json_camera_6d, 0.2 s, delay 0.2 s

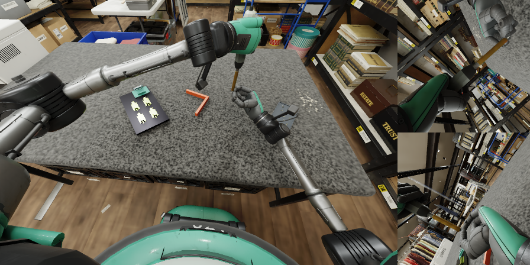R 119 -150 508, -94 -32 -7, 24 -83 51, 0, tips 18 40 107, 19 52 108, 7 45 63, -10 43 56, -22 42 51. L 124 -292 403, 11 -78 61, -98 -19 -8, 0, tips 34 -64 103, 20 -39 67, 5 -37 67, -9 -33 64, -21 -31 62. Base. Camera 508, -1 -55 -83
{"right": {"position": [0.119, -0.150, 0.508], "rotation": [0.222, -0.465, -0.857, 0.242, -0.825, 0.510], "gripper": 0.000, "thumb": [0.018, 0.040, 0.107], "index": [0.019, 0.052, 0.108], "middle": [0.007, 0.045, 0.063], "ring": [-0.010, 0.043, 0.056], "little": [-0.022, 0.042, 0.051]}, "left": {"position": [0.124, -0.292, 0.403], "rotation": [-0.177, 0.589, 0.788, -0.978, -0.194, -0.075], "gripper": 0.000, "thumb": [0.034, -0.064, 0.103], "index": [0.020, -0.039, 0.067], "middle": [0.005, -0.037, 0.067], "ring": [-0.009, -0.033, 0.064], "little": [-0.021, -0.031, 0.062]}, "base": [0.000, 0.000, 0.000]}

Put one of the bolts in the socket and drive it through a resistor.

{"right": {"position": [0.118, -0.149, 0.506], "rotation": [0.225, -0.471, -0.853, 0.215, -0.830, 0.515], "gripper": 0.000, "thumb": [0.019, 0.047, 0.103], "index": [0.019, 0.049, 0.107], "middle": [0.007, 0.045, 0.063], "ring": [-0.010, 0.043, 0.056], "little": [-0.022, 0.042, 0.050]}, "left": {"position": [0.124, -0.291, 0.403], "rotation": [-0.178, 0.593, 0.785, -0.978, -0.194, -0.074], "gripper": 0.000, "thumb": [0.034, -0.065, 0.102], "index": [0.020, -0.047, 0.057], "middle": [0.005, -0.044, 0.058], "ring": [-0.010, -0.040, 0.052], "little": [-0.022, -0.039, 0.048]}, "base": [0.000, 0.000, 0.000]}
